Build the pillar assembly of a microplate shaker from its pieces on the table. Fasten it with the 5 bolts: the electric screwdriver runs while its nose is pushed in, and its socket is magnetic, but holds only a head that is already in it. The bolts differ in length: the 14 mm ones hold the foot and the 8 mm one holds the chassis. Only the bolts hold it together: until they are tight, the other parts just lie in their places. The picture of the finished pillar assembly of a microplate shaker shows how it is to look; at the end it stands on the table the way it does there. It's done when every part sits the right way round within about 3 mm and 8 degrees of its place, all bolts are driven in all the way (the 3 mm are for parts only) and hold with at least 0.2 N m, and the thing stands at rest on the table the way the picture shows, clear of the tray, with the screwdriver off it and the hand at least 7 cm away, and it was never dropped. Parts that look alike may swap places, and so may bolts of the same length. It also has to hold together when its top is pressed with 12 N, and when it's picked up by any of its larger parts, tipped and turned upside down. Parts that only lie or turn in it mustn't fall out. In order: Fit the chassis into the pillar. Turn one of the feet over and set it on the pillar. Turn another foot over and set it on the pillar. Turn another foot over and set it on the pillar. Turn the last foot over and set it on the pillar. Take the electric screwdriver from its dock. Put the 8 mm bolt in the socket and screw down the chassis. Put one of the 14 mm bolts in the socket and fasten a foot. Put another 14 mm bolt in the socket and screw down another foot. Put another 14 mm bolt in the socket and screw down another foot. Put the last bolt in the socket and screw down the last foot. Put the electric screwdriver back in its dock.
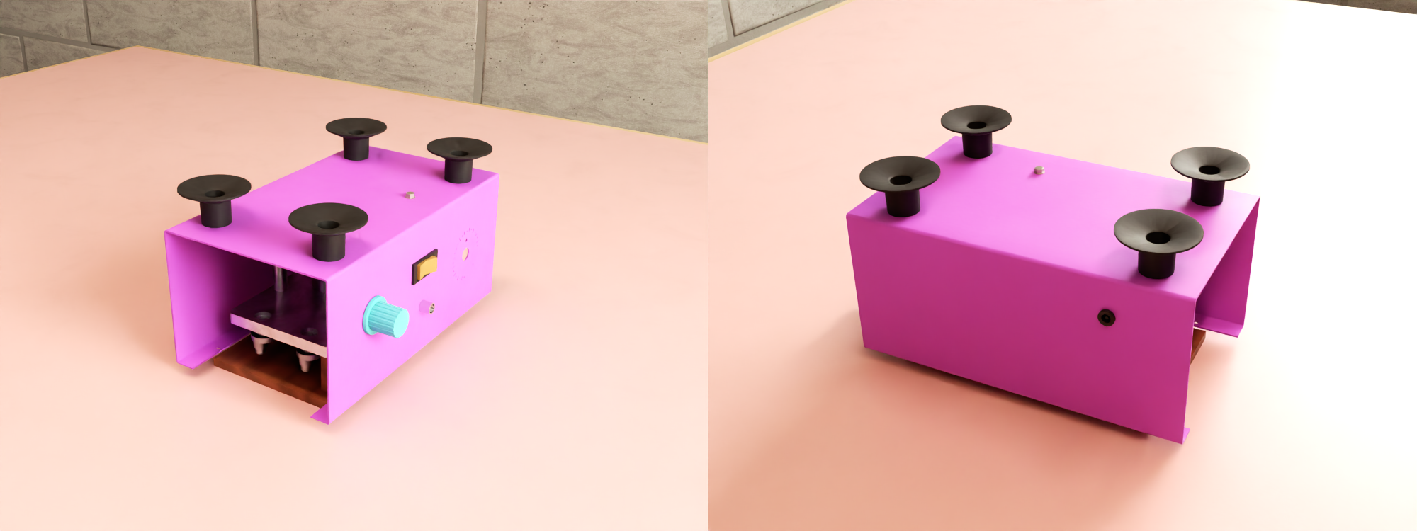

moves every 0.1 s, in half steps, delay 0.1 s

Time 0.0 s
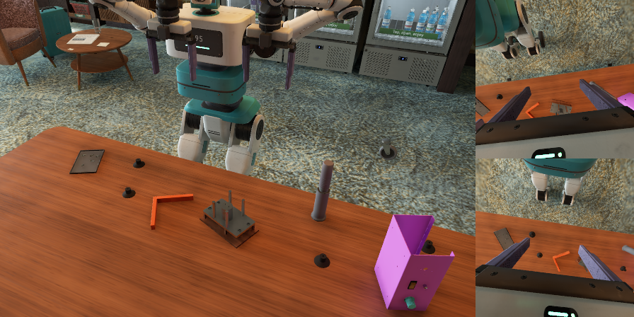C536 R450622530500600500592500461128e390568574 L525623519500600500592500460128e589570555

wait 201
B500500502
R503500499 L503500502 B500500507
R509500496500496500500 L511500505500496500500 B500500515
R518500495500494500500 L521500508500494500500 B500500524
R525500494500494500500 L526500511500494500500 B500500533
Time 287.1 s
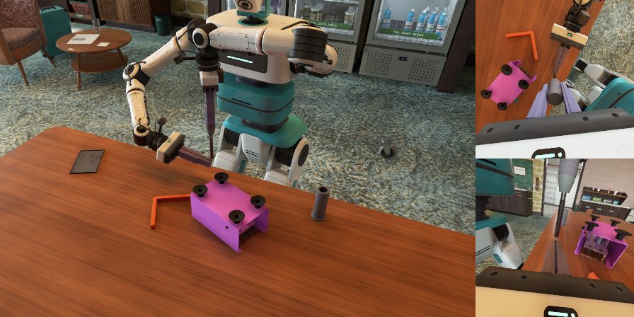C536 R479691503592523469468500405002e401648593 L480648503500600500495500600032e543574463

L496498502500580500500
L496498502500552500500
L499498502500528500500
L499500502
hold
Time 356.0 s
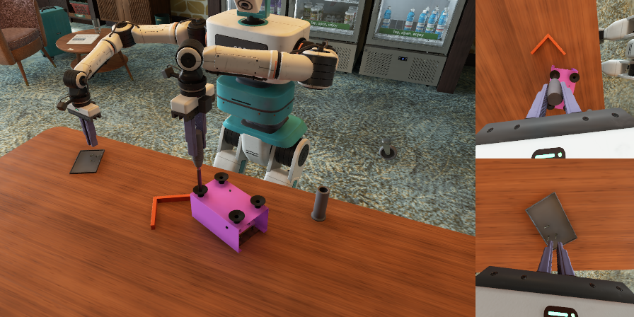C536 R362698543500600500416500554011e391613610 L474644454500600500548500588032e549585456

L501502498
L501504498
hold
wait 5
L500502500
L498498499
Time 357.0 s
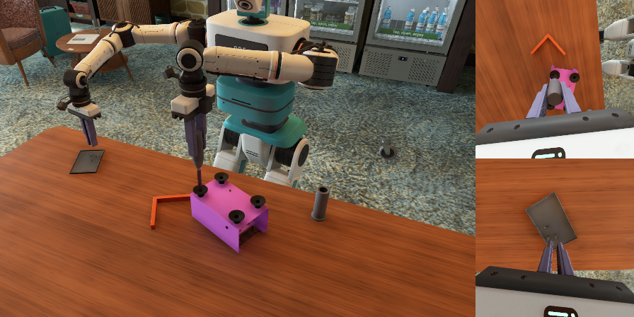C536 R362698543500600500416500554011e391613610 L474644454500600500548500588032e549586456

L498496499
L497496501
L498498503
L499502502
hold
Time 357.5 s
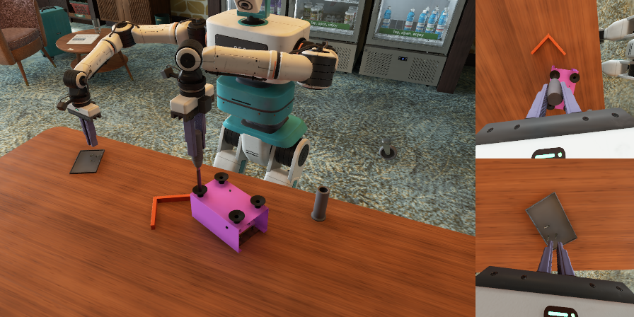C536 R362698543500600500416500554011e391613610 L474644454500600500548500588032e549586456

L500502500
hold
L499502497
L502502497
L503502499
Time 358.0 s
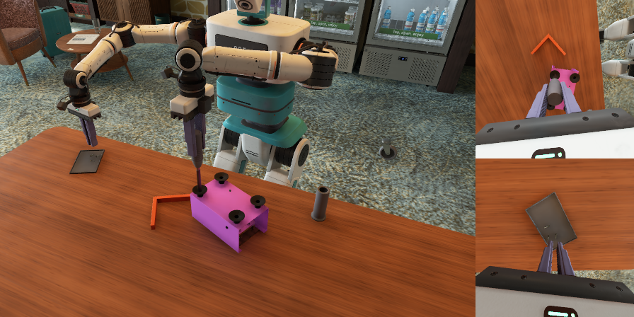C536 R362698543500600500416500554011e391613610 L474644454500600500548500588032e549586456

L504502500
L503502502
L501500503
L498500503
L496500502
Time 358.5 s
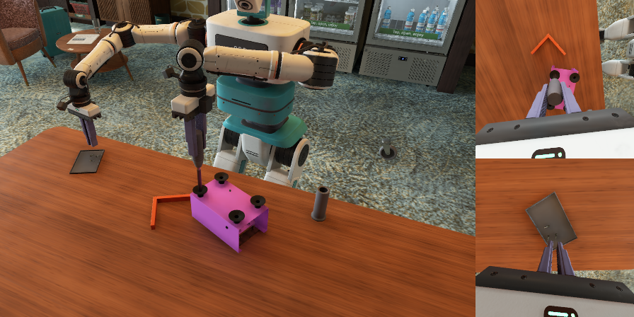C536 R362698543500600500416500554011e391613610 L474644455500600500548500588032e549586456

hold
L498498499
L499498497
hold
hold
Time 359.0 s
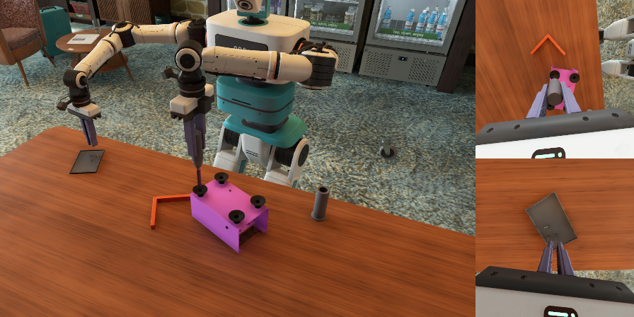C536 R362698543500600500416500554011e391613610 L474644454500600500548500588032e548586456

L502498501
hold
hold
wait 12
L500502500
L499504502
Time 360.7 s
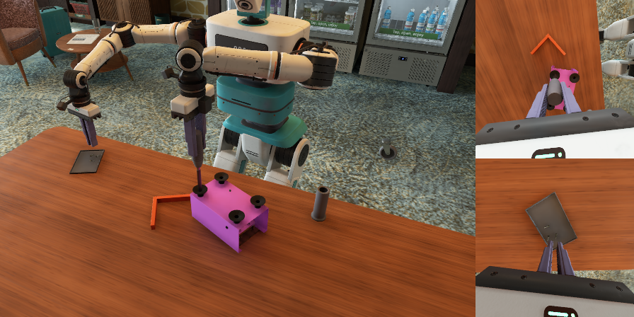C536 R362698543500600500416500554011e391613610 L474644455500600500548500588032e549586456

L500506500
L500508500
L500510500
hold
L501510498
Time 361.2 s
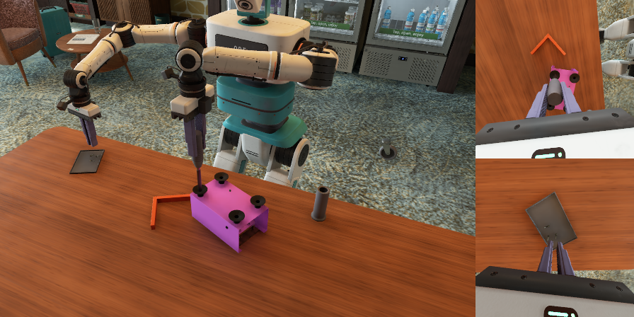C536 R362698543500600500416500554011e391613610 L474645455500600500548500588032e549586456

hold
hold
hold
hold
L500510500
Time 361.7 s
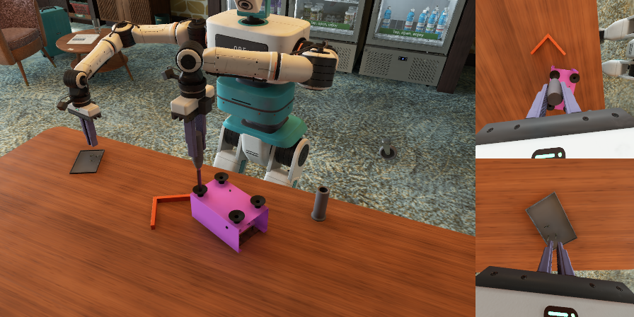C536 R362698543500600500416500554011e391613610 L474645455500600500548500588032e549586456

hold
hold
hold
hold
hold
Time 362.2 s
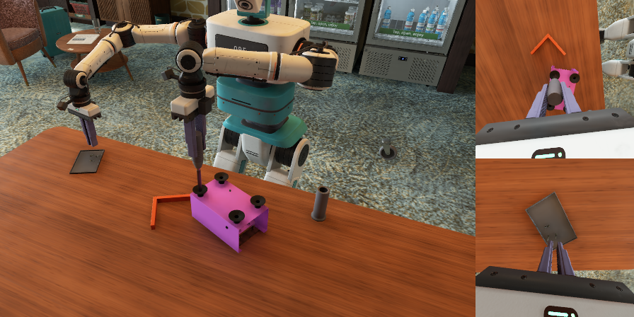C536 R362698543500600500416500554011e391613610 L474645455500600500548500588032e549586456

hold
hold
hold
hold
hold
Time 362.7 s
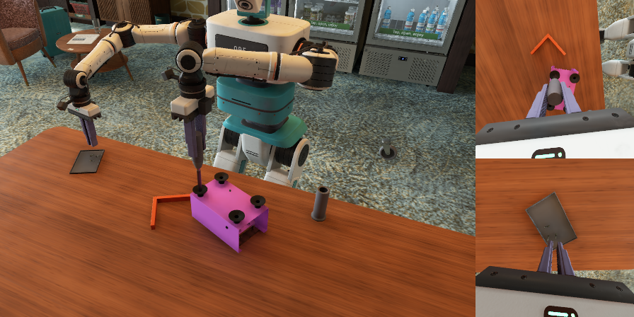C536 R362698543500600500416500554011e391613610 L474645455500600500548500588032e549586456

hold
hold
hold
hold
hold
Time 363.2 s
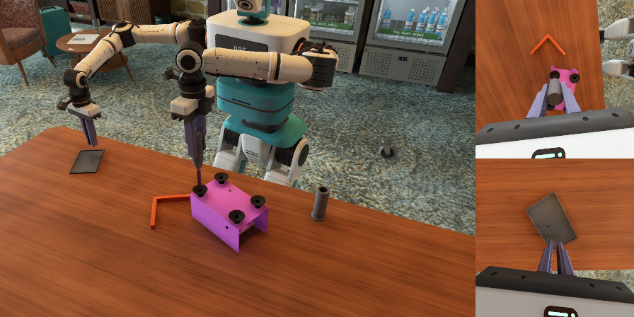C536 R362698543500600500416500554011e391613610 L474645455500600500548500588032e549586456

hold
hold
hold
hold
hold
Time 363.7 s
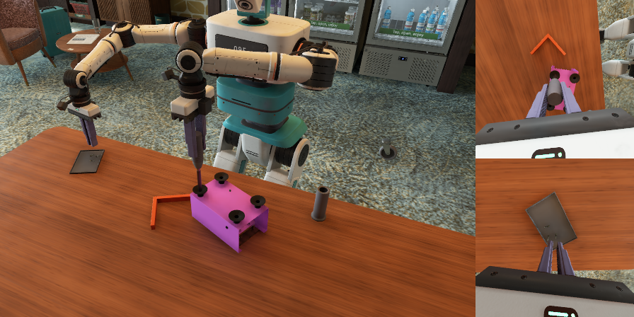C536 R362698543500600500416500554011e391613610 L474645455500600500548500588032e549586456

L500508500
hold
hold
L498510499
hold
L500510500
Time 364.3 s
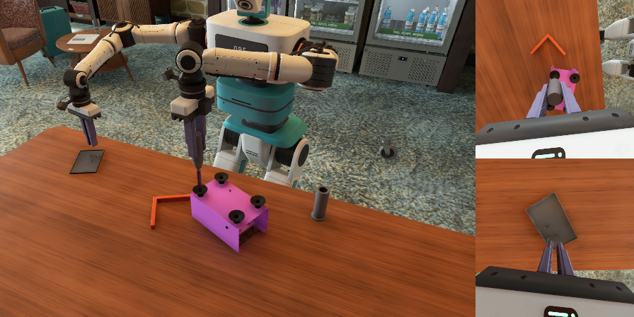C536 R362698543500600500416500554011e391613610 L474645455500600500548500588032e549586456

hold
L502508501
hold
hold
L500510500
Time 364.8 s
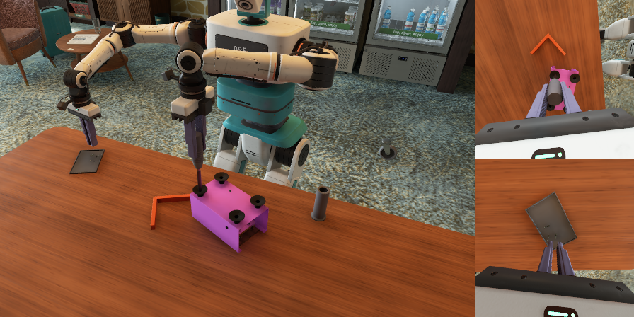C536 R362698543500600500416500554011e391613610 L474646455500600500548500588032e549586456

hold
hold
hold
hold
hold
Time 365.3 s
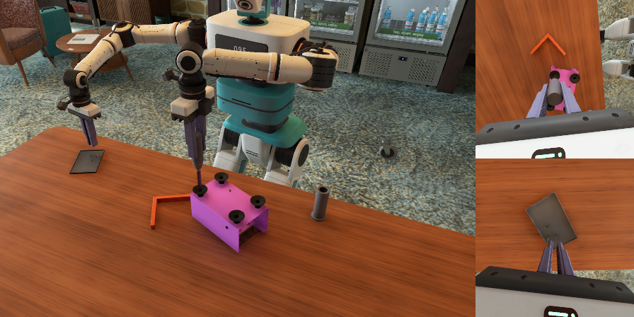C536 R362698543500600500416500554011e391613610 L474646455500600500548500588032e549586456

hold
hold
L500510500
hold
hold
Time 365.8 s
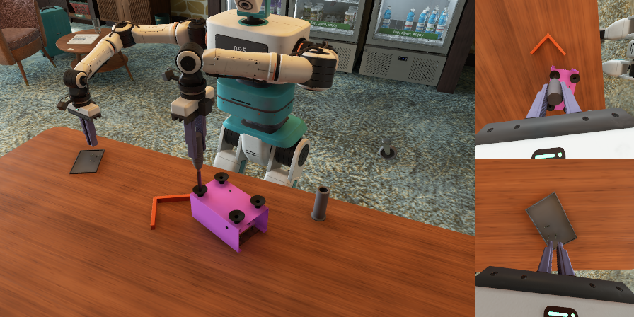C536 R362698543500600500416500554011e391613610 L474646455500600500548500588032e549587456

hold
hold
hold
hold
hold
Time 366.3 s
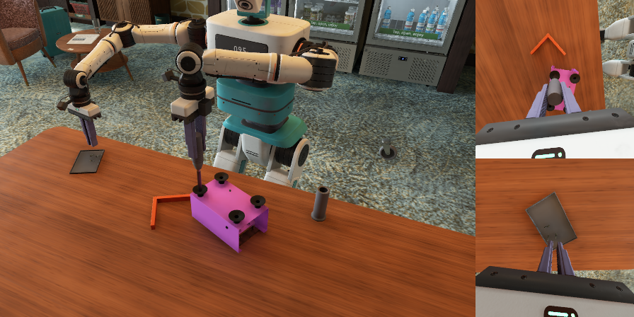C536 R362698543500600500416500554011e391613610 L474646455500600500548500588032e549587456

hold
hold
hold
hold
hold
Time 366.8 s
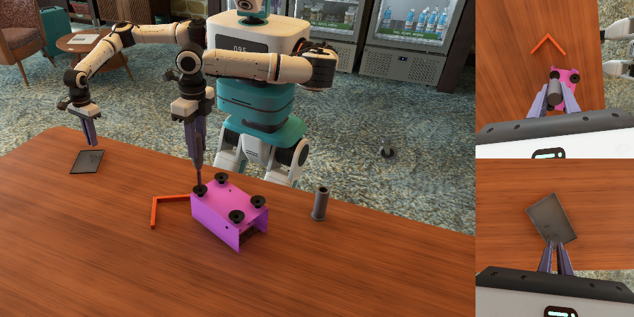C536 R362698543500600500416500554011e391613610 L474646455500600500548500588032e549587456

hold
hold
hold
hold
hold
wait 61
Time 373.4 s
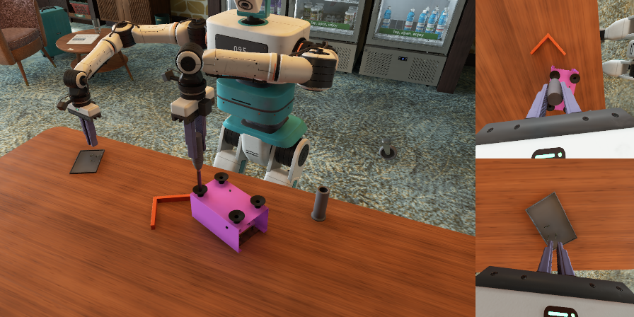C536 R362698543500600500416500554011e391613610 L474646455500600500548500588032e549587456

hold
hold
hold
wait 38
R498506499
R497514498 L500506500
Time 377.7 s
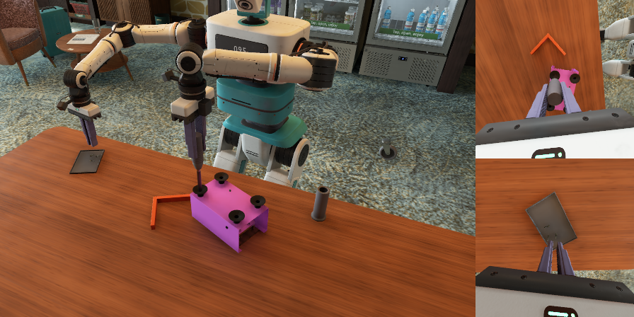C536 R362698543500600500416500555011e391613610 L474646455500600500548500588032e549587456

R495526497 L500502500
R495540497501498498500 L500498500
R497542498 L500494500
R498532499 L500488500
R498518499499500502500 L500478500
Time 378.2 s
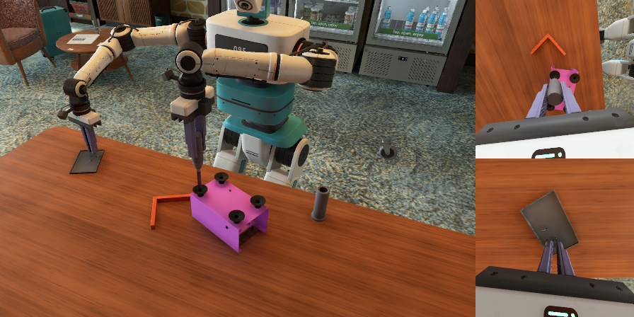C536 R361707542501600500416501554011e391616607 L474646455500600500548500588032e549586456

R500512500 L500464500
R502510501 L502468501
R500508500 L502478501
R498504499 L501488498
R498504499
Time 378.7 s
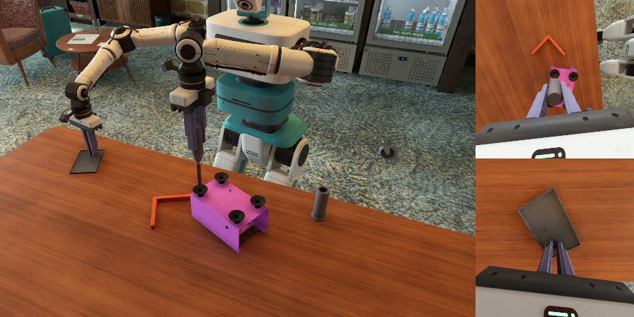C536 R361709542500600500416500554011e391617607 L474639455500600500548500588032e549584457

L500498500
R500506500500500500489
hold
L498498499
hold
hold
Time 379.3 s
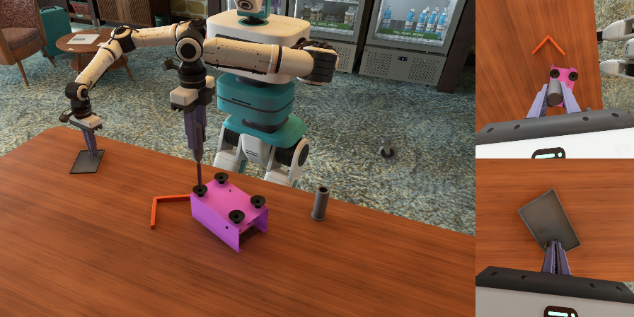C536 R361709542500600500416500554002e391617607 L474638454500600500548500588032e549583457

hold
hold
hold
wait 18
R500502500 L500496504500496500500
R500494500 L503492511500488500500
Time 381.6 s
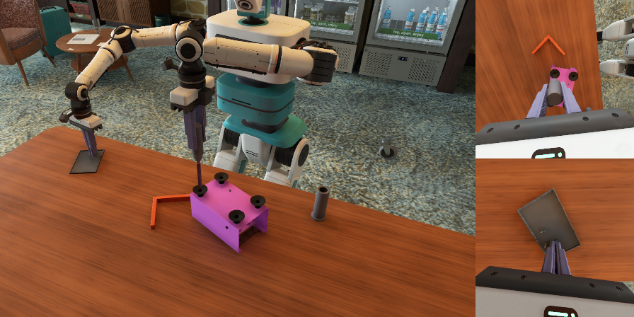C536 R361709542500600500416500554002e391617606 L474638454500600500547500588032e549583457

R506484499499496497500 L508486521500476500500
R517472496497492493500 L515480536500462500500
R541472488494484487500 L517478548500452500500e516472505
R569480477489472479500 L517482556500446500500
R590486469485462474500 L518488558500444500500
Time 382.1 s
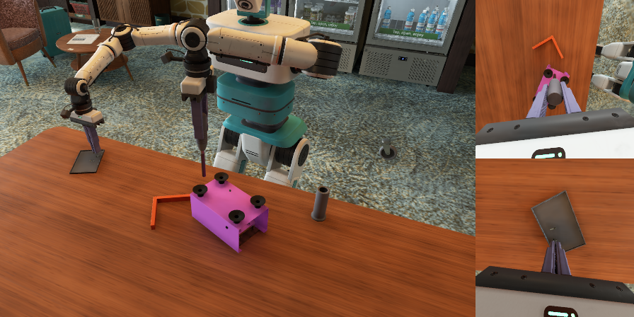C536 R367704540507600497411508545002e391615608 L477634463500600500517500599032e551579457

R604490466483456471500 L518492558501444498500
R608492464480456468500 L519494559503444499500
R609496462475456468500 L519500559502444501500
R609496462471458470500 L519504559500442500500e509476513
R606492463468460473500 L517506563501442498500
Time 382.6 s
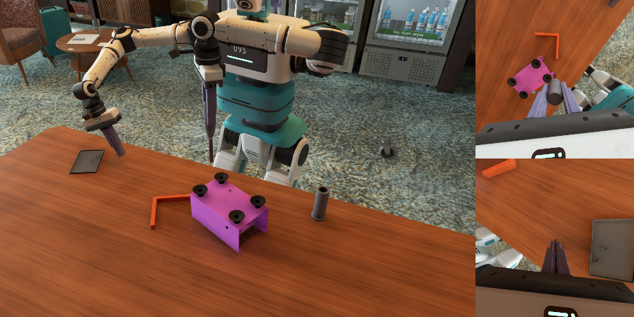C536 R395702531537592487407538503002e391617608 L482634479499600500465500593032e555574459

R602490465466460472500 L513510562501444498500
R599488466465462473500 L508514559500444500500
R601488467462464474500e502518489 L504524554500444500500
R604488466458466476500 L501534548500444500500
R604486466456468477500 L496540540500446500500
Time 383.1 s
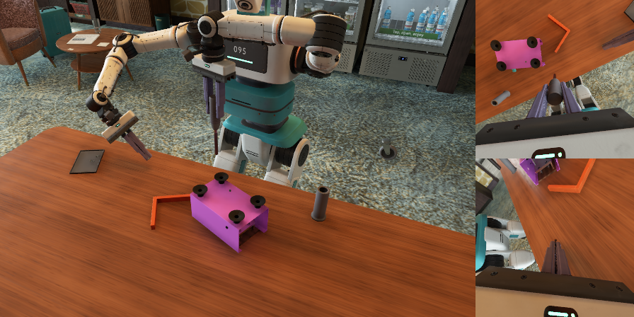C536 R424699521564573478426551456002e392623606 L485639495500600500422500562032e553568463

R603486468456470477500 L491542530500452500500
R601486467453472477500 L489534521502464501500
R601486464452474479500 L491524511502478501500e486496508
R601484464450478478500 L493512503500490500500
R599482466449482480500 L497502501500496500500
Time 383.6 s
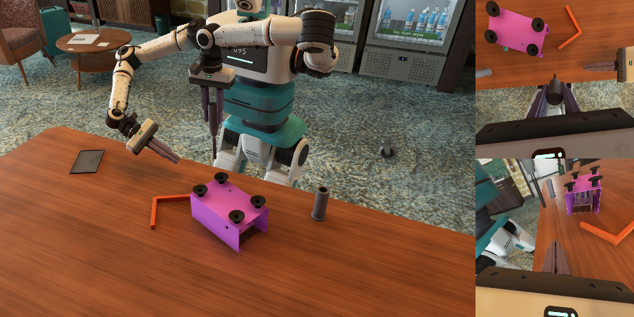C536 R452695512584546471453536420002e394634601 L483648501500600500405500533032e548566466

R599482470449484480500
R596486471451488481500
R581490476457492485500e531552477
R557494481470494491500
R532496490483496494500
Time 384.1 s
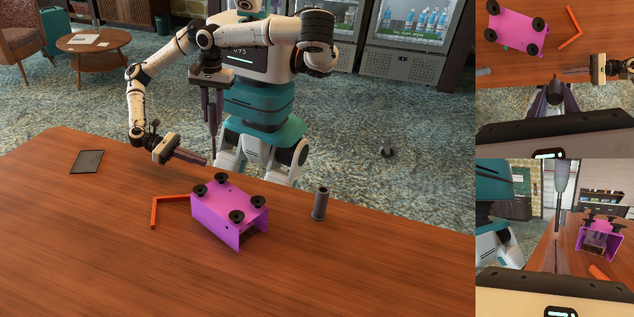C536 R476691504593518468467504406002e402650595 L482648501500600500405500532032e547566466

hold
hold
hold
hold
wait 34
L496498502
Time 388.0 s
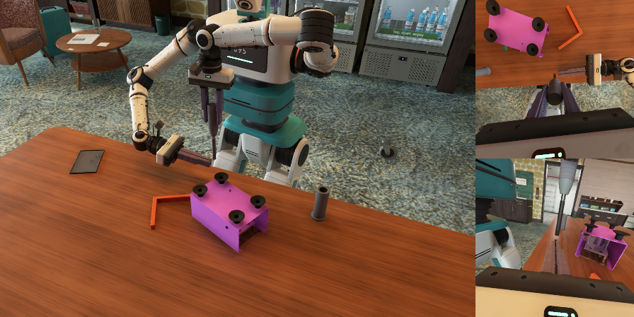C536 R479691504594514469468500405002e404653593 L482648501500600500405500532032e547566466

L492498505
L486498508
L484498507
L487498506
L492500505
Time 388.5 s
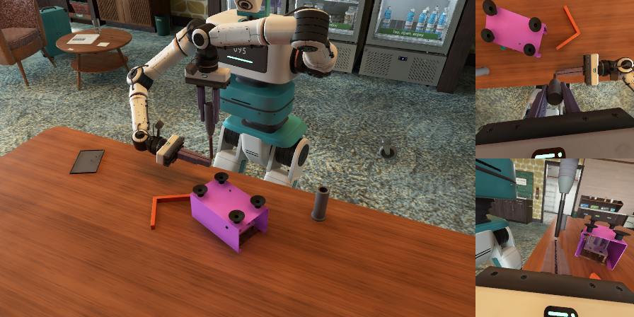C536 R479691504594514469468500405002e404653593 L479648503500600500405500532032e544566467

R501498498 L496502502
L497504501
L500506500
L500504500
L499502497
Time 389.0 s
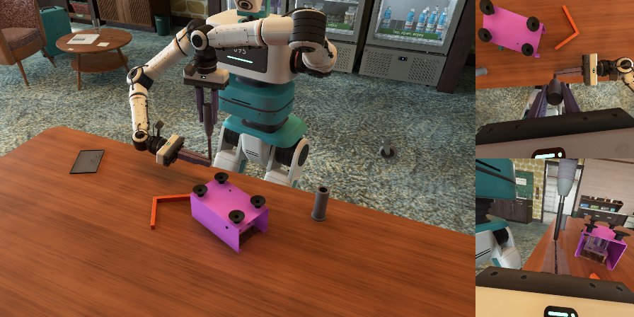C536 R479691503594515469468500405002e404653593 L479649503500600500405500532032e543566467

hold
L502502497
L504502500
L502500504
L501498506
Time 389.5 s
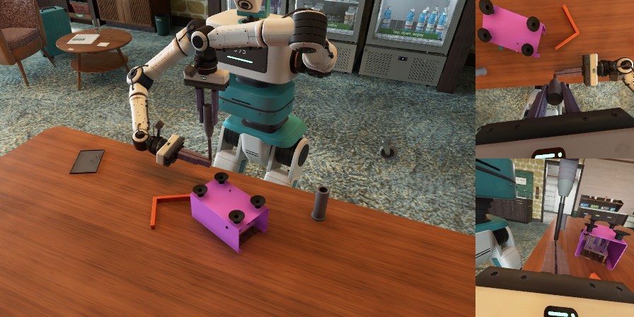C536 R479691503594515469468500405002e404652593 L479650503499600500405499532032e543567467

L499500506
L497500505
L494500501
L497500498
L499500494
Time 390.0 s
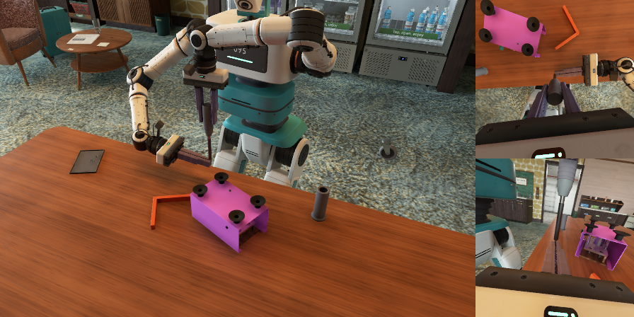C536 R479691503594515469468500405002e404652593 L478649503501600499405501532032e542566468

L500500496
L503500499
hold
L501500503
hold
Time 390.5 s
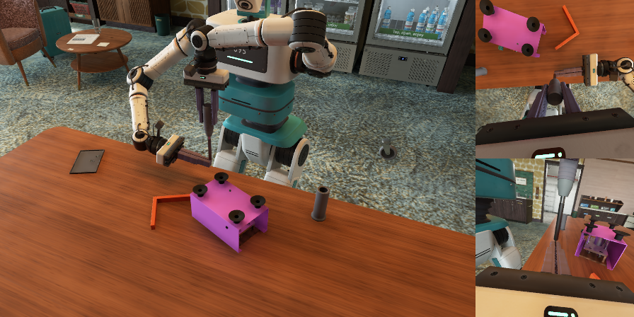C536 R479691503594515469468500405002e404652593 L479649503500600500405500532032e543566467

hold
L500500500
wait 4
L500500500500506500500
L500500500500544500500
L500498500500588500500
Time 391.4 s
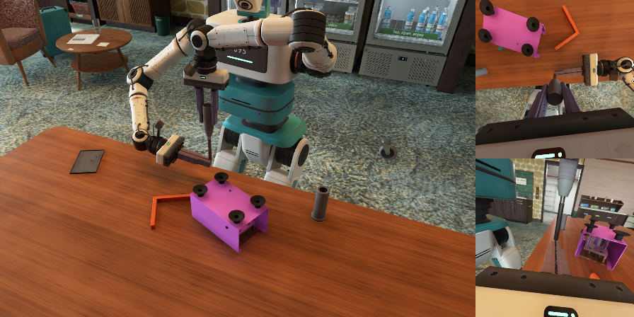C536 R479691503594515469468500405002e404652593 L479649503500600500406500534032e543566467

L500498500500610500500
L500500500502614501500
L499500502500616500500
L499500502500616500500e495528490
L497500501500616500500
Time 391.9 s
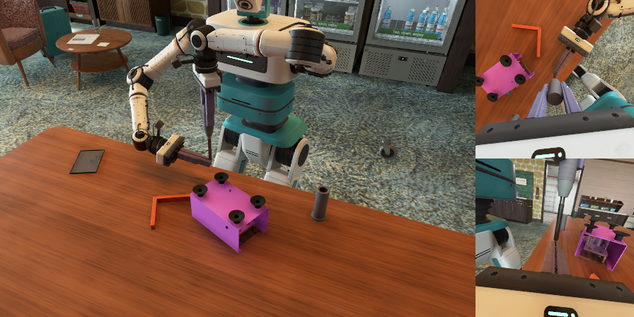C536 R479690503594515469468500405002e404652593 L478649503500600500474500597032e541575463

L498500499502610501500
L500498500502570501500
L500498500500526500500
hold
hold
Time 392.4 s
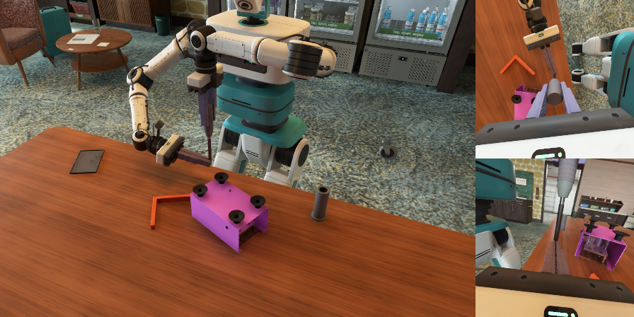C536 R479690503594514469468500405001e404653593 L478650503500600500548500588032e540581461

hold
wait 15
R500502500500500500514
R500502500500500500512
hold
hold
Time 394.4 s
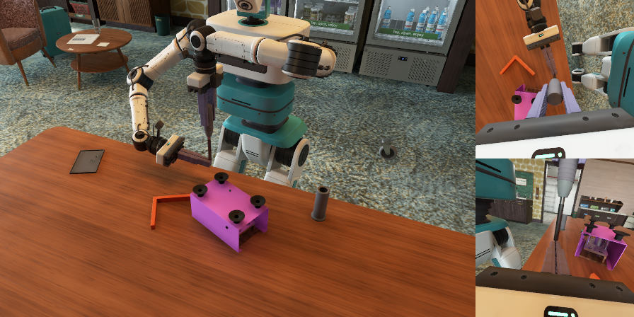C536 R479691503594514469468500405004e404653593 L478650503500600500547500588032e540581461

hold
hold
R499498502
R492500505
R481500507 L500496500
R469500509504502500500 L500488500
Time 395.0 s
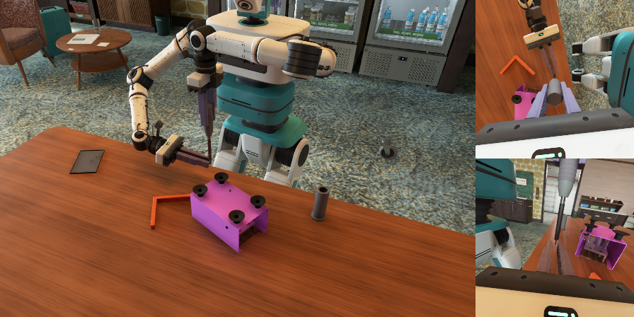C536 R478691504594514469468500405013e404653594 L478650503500600500547500588032e540581461

R458498511512502503500 L501474494
R449496513526504504500 L506456480
R444498514539508506500 L511444464
R440498517551512506500 L520442442
R436498516557516507500 L526446424e557486488
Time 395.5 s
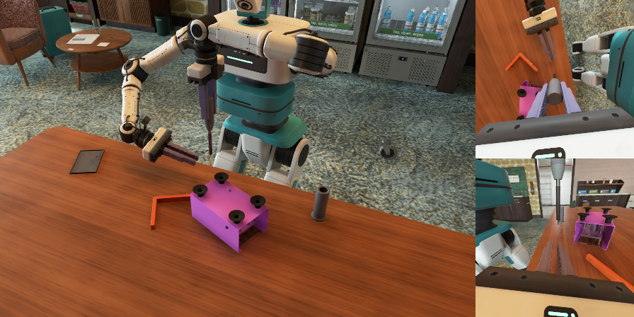C536 R465690507592525469463521409013e400646597 L480640498500600500547500588032e544578460

R434498515557518507500 L529458412
R432500514556520509500 L530476408
R430502513556524509500 L526498413
R429502515556526509500 L521512426
R430502517553528510500 L515516453
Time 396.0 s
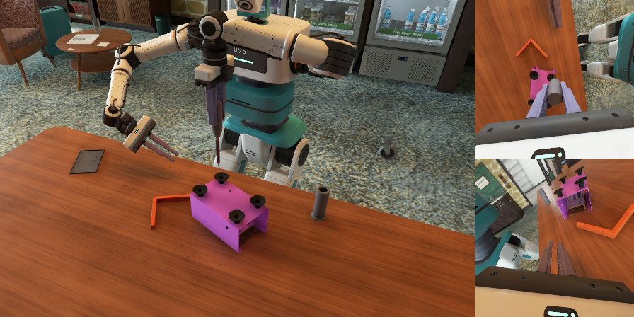C536 R446690511582549471445559441013e394632601 L487633474500600500547500588032e559579457

R430502517552530511500 L509514475
R431502516550532510500e492460502
R431502516549536512500 L501502498
R429500519546538513500
R427498523545538512500
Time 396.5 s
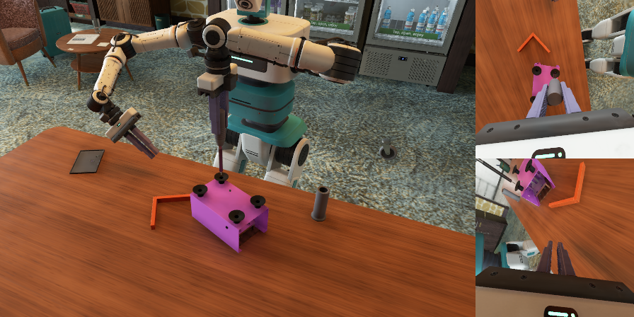C536 R427691516568569476428569492013e391622602 L489636469500600500547500588032e562581455

R428498521544540513500
R432500519543544515500
R430500517540546516500
R430502517537546516500
R430504517534546517500
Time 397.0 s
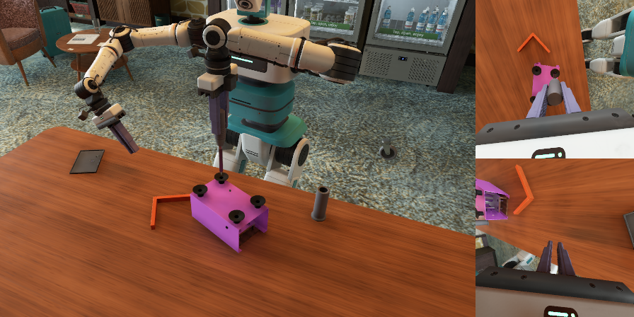C536 R407691521549585483428551547013e391615604 L489636469500600500547500588032e562581455

R432504519532548517500
R431502516529550518500
R431502516528552520500
R431504516525552520500
R428506516522554521500
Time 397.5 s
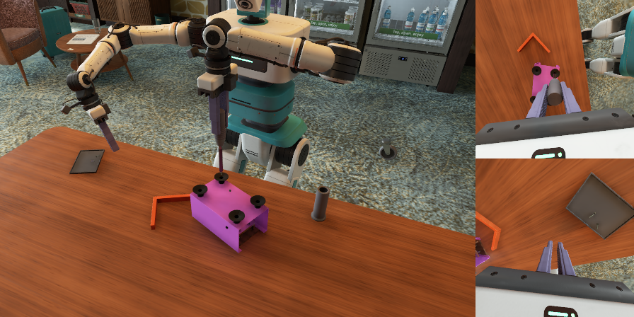C536 R388692525528596490454522586013e390612603 L489636469500600500547500588032e562581455

R430510517519554522500
R432514519517552522500e498490492
R440520517513548520500
R450522511510542518500
R467520508508530514500
